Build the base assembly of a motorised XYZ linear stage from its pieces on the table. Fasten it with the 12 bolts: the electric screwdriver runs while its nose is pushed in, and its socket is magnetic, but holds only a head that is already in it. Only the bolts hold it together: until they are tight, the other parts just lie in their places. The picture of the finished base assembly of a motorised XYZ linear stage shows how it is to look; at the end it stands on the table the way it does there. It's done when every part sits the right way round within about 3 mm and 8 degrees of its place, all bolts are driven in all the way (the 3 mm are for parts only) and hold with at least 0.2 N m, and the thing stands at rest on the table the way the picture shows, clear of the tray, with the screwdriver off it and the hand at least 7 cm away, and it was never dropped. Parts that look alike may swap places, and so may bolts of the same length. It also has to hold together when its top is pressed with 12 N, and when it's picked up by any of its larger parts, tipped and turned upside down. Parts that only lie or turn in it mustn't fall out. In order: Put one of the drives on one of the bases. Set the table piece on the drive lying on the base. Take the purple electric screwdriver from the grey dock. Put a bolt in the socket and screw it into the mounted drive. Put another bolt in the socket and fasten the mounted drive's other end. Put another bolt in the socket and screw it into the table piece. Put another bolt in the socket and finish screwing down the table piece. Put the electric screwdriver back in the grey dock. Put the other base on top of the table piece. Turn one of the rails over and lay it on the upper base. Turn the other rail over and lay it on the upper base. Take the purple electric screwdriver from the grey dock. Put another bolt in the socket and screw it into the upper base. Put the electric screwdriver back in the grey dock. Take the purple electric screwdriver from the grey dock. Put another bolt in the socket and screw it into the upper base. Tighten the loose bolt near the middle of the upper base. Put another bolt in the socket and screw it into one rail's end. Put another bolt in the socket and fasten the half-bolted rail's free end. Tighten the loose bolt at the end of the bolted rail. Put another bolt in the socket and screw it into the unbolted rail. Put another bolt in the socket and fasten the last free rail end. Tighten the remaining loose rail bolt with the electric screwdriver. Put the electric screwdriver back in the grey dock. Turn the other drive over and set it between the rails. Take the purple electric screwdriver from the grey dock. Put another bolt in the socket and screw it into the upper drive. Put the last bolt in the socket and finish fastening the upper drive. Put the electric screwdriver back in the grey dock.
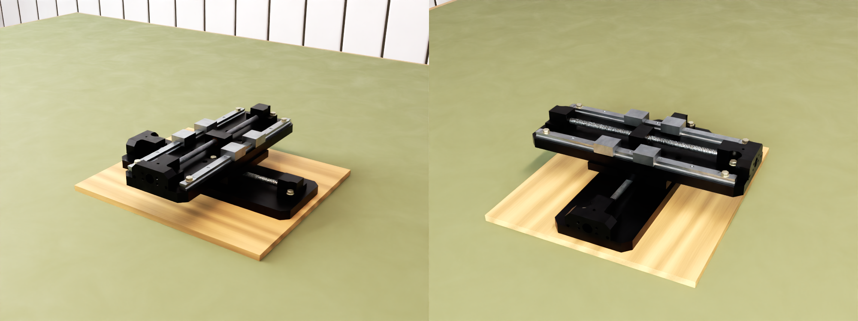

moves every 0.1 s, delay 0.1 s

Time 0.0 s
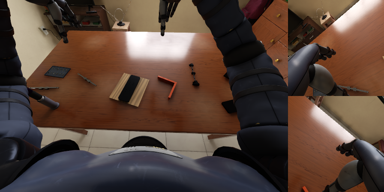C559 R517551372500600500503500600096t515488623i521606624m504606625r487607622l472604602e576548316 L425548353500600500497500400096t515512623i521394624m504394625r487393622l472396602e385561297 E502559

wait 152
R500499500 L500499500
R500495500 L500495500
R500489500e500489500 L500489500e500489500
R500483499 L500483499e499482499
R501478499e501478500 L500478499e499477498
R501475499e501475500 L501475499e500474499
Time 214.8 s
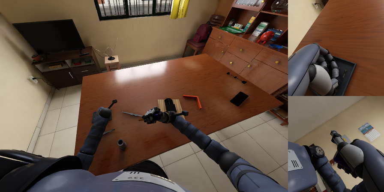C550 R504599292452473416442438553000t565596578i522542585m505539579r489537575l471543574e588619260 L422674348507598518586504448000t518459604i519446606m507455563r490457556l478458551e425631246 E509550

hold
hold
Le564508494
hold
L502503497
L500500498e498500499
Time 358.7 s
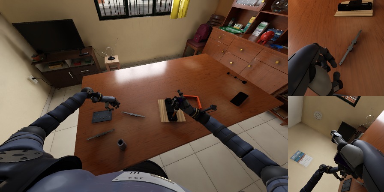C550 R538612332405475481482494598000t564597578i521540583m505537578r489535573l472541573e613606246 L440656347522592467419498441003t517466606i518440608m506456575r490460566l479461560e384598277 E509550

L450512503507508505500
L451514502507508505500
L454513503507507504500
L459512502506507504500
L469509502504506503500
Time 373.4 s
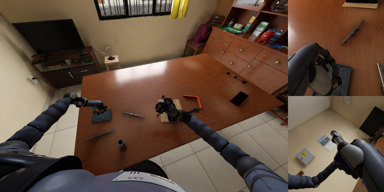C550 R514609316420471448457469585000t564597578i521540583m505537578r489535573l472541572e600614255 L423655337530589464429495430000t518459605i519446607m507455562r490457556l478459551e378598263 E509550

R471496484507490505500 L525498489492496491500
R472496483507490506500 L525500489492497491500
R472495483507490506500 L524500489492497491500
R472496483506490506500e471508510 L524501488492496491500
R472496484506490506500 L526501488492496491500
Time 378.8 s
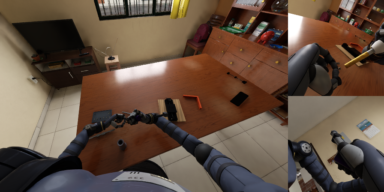C550 R482611296455470416441439553000t564597578i521540583m505537578r489535573l472541572e567621268 L467654320592538488478523405000t518459606i519447607m507455562r490457556l478459551e402621230 E509550

L500500499506490496500
L500499500506491496500
L500500500505491497500
L501500500505492497500
L501500499505493498500
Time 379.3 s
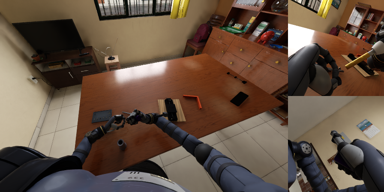C550 R482611296455470416441439553000t564597578i521540583m505537578r489535573l472541572e567621268 L467653320594532508497533406000t518459606i519447607m507455562r490457556l478459551e413624221 E509550

L500500499504493498500
L501500499503494498500e511501493
L501500499502496498500
L500499499502498499500
L500500500
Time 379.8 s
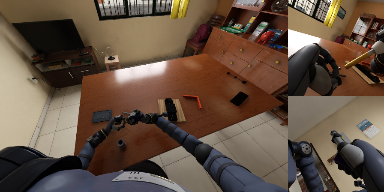C550 R482611296455470416441439553000t564597578i521540583m505537578r489535573l472541572e567621268 L467653320594528519507539408000t518459606i519447607m507455562r490457556l478459551e420625216 E509550

hold
hold
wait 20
L501500499500500499500
L503501498500502495500e501501503
L505501497501503493500
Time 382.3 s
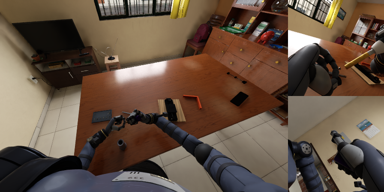C550 R482611296455470416441439553000t564597578i521540583m505537578r489535573l472541572e567621268 L468653320594527520508540409000t518459606i519447607m507455562r490457556l478459551e421625216 E509550

L504499498502504493500
L502497499503504494500
L501496500503503495500
L501497500503502496500
L501498500502502497500
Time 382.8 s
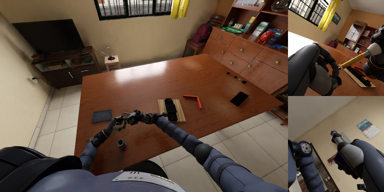C550 R482611296455470416441439553000t564597578i521540583m505537578r489535573l472541572e567621268 L469652319597517515507542409000t517459606i519447607m507455562r490457556l478459551e423627219 E509550

L501498500501502498500
L501499499
hold
L501500499
hold
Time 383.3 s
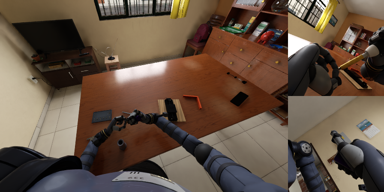C550 R482611296455470416441439553000t564597578i521540583m505537578r489535573l472541572e567621268 L470651319598512513506544410000t517459606i519447607m507455562r490457556l478459551e424628221 E509550

L501499500
L501500501
hold
L501499500500499501500
L501499499498498503500e493497495
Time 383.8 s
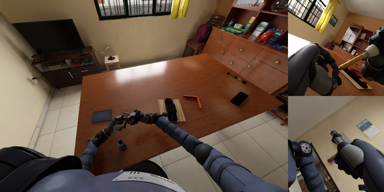C550 R482611296455470416441439553000t564597578i521540583m505537578r489534573l472541572e567621268 L470651319598512513506544410000t517459606i519447607m507455562r490457556l478459551e424628221 E509550

L500499499497497504500
R500499499500500501500 L499499499497497505500
L499499499497496505500
L500499498497496505500t501495497
L500499499497498505500
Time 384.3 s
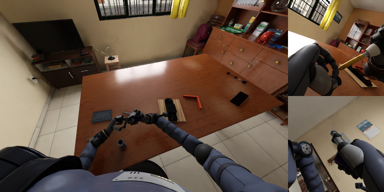C550 R483611296455470416441439553000t564597578i521540583m505537578r489534573l472541572e567622268 L470651319596520517508540409000t517459606i519447607m507455562r490457556l478459551e421626217 E509550

L500499499497500503500
R499500500 L500499500498503502500e486496504
L500500501497505502500i501505497
L500500501496506502500
L500500501496508503500
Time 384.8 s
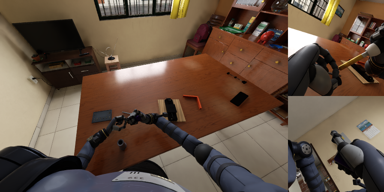C550 R482612296455470416441439553000t564597578i521540583m505537578r489534573l472541572e567622268 L470651319595527514503536407000t518459606i519447607m507455562r490457556l478459551e415624217 E509550

L500499501495509503500
L500499501495509503500
L500500501495509503500
L500500500495509503500
L500500500495509503500
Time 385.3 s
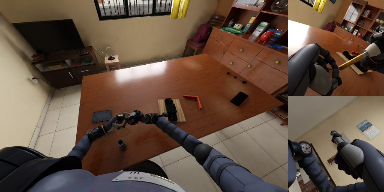C550 R482612296455470416441439553000t564597578i521540583m505537578r489534572l472541572e567622268 L470651319595532496487527405000t518459606i519447607m507455562r490457556l478459551e404621225 E509550

L500500501495510503500
L500499501495510503500
L500499501495509503500
L500499501495509503500
L501499501495509503500
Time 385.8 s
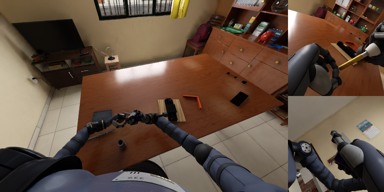C550 R482612296455470416441439553000t564597578i521540583m505537578r489534572l472541572e567622268 L470651318591535477469517406000t518459606i519447607m507455562r490457556l478459551e396618235 E509550

L501500501495509503500
L501500501495509503500
L500500501495509504500
L500499500495509504500
L501499500495510503500
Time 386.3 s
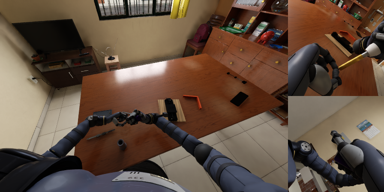C550 R482612296455470416441439553000t564597578i521539583m505537578r489534572l472541572e567622268 L470652318583537459453506412000t518459606i519447607m507455562r490457556l478459551e391615246 E509550

L501499501495510503500
L501499501495509503500
L501499501495509503500
L501500501495509503500
L501499501495509503500
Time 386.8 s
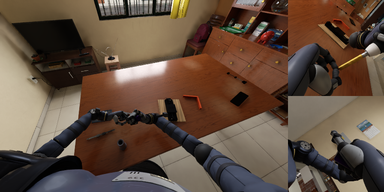C550 R482611296455470416441439553000t564597578i521540583m505537578r489534572l472541572e567622268 L470651318572537441439495421000t518459606i519447607m507455562r490457556l478459551e391613257 E509550

L501499500495509503500
L501499500495509503500
L501500500495510503500
L501500501495510503500
L502500501495509504500
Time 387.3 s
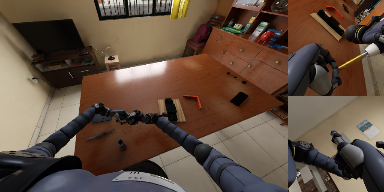C550 R482611296455470416441439553000t564597578i521540583m505537578r489534572l472541572e567622268 L469651317559534427427484434000t517459606i519447607m507455562r490457556l478459551e393613267 E509550

L502499500495509504500
L501499500495509503500
L501500501495509503500
L501500501495510503500
L501500501495510503500
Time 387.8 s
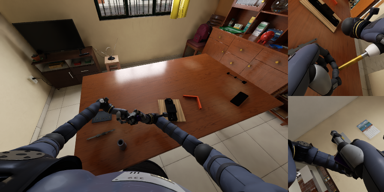C550 R482612296455470416441439553000t564597578i521540583m505537578r489534572l472541572e567622268 L469651317544529415418474449000t517459606i519447607m507455562r490457556l478459551e398612276 E509550

L501500500496508503500
L501500500
hold
L500501500
L499502500
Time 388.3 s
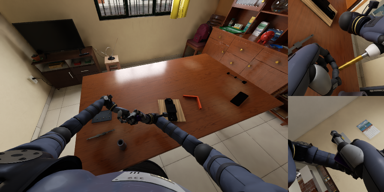C550 R482612296455470416441439553000t564597578i521540583m505537578r489534572l472541572e567622268 L469651317533525409414468460000t517459606i519447607m507455562r490457556l478459551e402612282 E509550

L498504501
L498505501
L497505501
L497505502
L497505502
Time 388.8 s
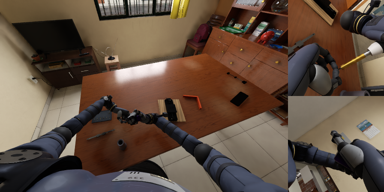C550 R482612296455470416441439553000t564597578i521539583m505537578r489534572l472541572e566622268 L468653317533525409414468460000t518459606i519447607m507455562r490457556l478459551e403612282 E509550

L498504501
L499503500t501495497i501504498
hold
L500499500
hold
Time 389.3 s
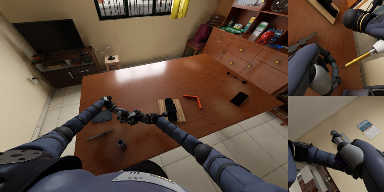C550 R482612296455470416441439553000t564597578i521539582m505537578r489534572l472541572e566622268 L467655318533525409414468460000t518458605i520448606m507455562r490457556l478459551e404612283 E509550

hold
hold
hold
hold
hold
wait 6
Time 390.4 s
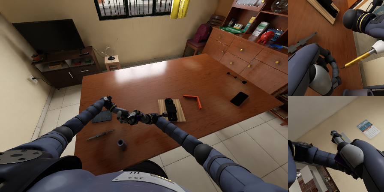C550 R482612296455470416441439553000t564597578i521539582m505537578r489534572l472541572e566622268 L467655318533525409414468460000t518458605i520448606m507455562r490457556l478459551e404612283 E509550

hold
hold
hold
hold
hold
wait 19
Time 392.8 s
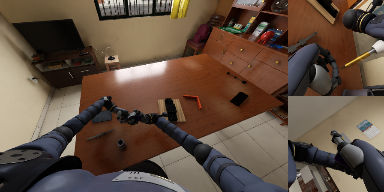C550 R482612296455470416441439553000t564597578i521539582m505537578r489534572l472541572e566622268 L467655318533525409414468460000t518458605i520448606m507455562r490457556l478459551e404612283 E509550

hold
hold
hold
hold
hold
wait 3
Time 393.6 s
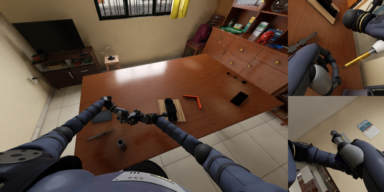C550 R482612296455470416441439553000t564597578i521539582m505537578r489534572l472541572e566622268 L467655318533525409414468460000t518458605i520448606m507455562r490457556l478459551e404612283 E509550

hold
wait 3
R503496499 L501498502501499500500
R514484499500502499500 L504494512502497499500
R526476503499506497500 L510490521504494499500t500497498i500502499r500500499
R533484516497510495500 L524486523506491499500t500495498i500504499
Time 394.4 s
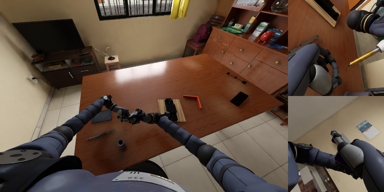C550 R486607296453470417442440555000t564597578i521540582m505537578r489534572l472541572e570621267 L469653322536527411415470457000t518459605i520448606m507455562r490457556l478459551e404612283 E509550

R535497528495514494500 L536485521507490499500m500500501
R535504534494516493500 L541487520507490499500t500498498i500501499m500500502r500501502l501500501
R535505534494516493500 L542490521508489499500t500503499i499496500m500501507r500501504l501501503
R535505533493516494500 L543493522508489499500t500506500i499493501m500503508r500502508l501502507
R534504533493516494500 L543496522508489499500m499501508l500501504
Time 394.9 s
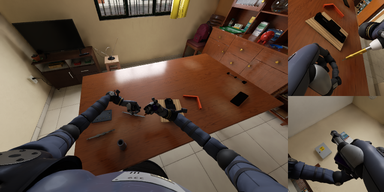C550 R503607312429470436453453574000t564597578i521540582m505537578r489534572l472541572e588618262 L488647334552537423424478438000t518460605i519447607m507456567r490458559l478459553e409614286 E509550

R533504533493516494500 L543498521508488500500t500505501i499495501m499500505r500500504
R533503533493516495500 L543500520508488500500m500499503r500500502l500500502
R532504533492516495500 L543502520508489500500r500500502
R532503534492516496500 L543505520508489501500t500501500m500500501e523503507
R532503534491516496500 L542507520508489502500l500500501
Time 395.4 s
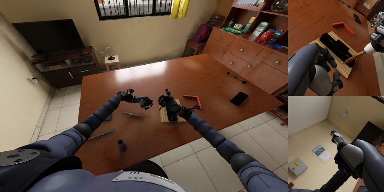C550 R520609332411471464473469591000t564597578i521540582m505537578r489534572l472541572e598614258 L512647346566547441438488422002t518466606i518440608m507457574r490459565l478460558e422617289 E509550

R531503533491516496500 L540511519507489502500
R532503533491516497500e507497495 L540514518507489502500
R532503533491515498500 L538517517507489502500l501501501
R529506530492514498500 L535518516507491502500
R524508526493513498500 L529519512505493502500
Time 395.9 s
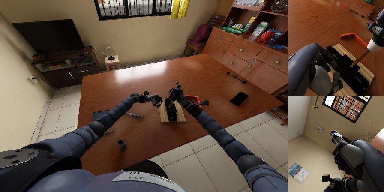C550 R537611351404472495500485599000t564597578i521540582m505537578r489534572l472541572e602612256 L533654357574555461454497411003t517466606i518440608m506457574r490459566l479461560e437618292 E509550

R514512515 L516517507503495501500
R504512505498503499500 L504515502
R499507500 L499509500
R499502499
L500500499
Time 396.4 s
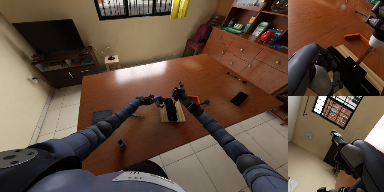C550 R543616357404473506509491599000t564597578i521540582m505537578r489534572l472541572e602612256 L540661360575557467459500409003t517466606i518440608m506457574r490459566l479461560e447618292 E509550

hold
hold
hold
hold
hold
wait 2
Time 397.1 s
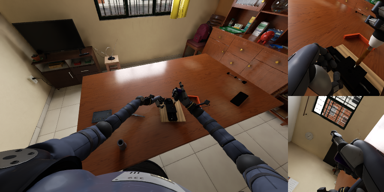C550 R543616357404473506509491599000t564597578i521540582m505537578r489534572l472541572e601612256 L540661360575557467459500409003t518466606i518440608m506457574r490459566l479461560e446618292 E509550

hold
hold
hold
hold
hold
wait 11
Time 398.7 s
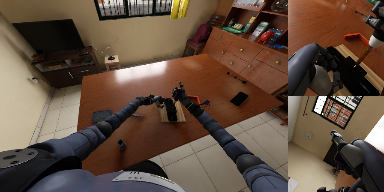C550 R543616357404473506509491599000t564597578i521540582m505537578r489534572l472541572e601612256 L540661360575557467459500409003t517466606i518440608m506457574r490459566l479461560e446618292 E509550

hold
hold
hold
hold
hold
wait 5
